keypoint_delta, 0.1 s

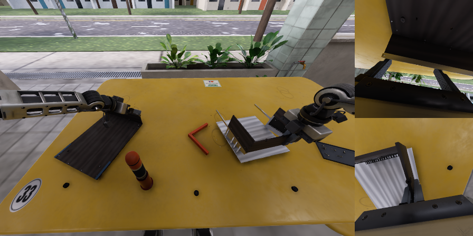R 417 391 261, -1 100 0, 22 0 -98, 4. L -256 415 479, 25 74 63, -93 0 37, 110. Base. Head 0 45. Camera 495, 0 71 71, 100 0 0

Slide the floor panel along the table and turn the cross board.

R493499490501500496495500504 L500502499498501499499500501 B500500500 E501500
